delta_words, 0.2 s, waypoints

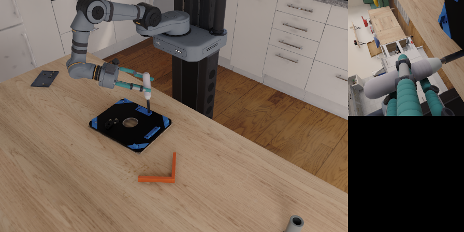R -111 728 1074, 96 27 -4, -26 83 -49, 45. Base. Camera 1651, 0 64 77, 100 0 0

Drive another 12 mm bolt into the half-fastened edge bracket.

R down 4 tipaway 0 close 14 B500500500
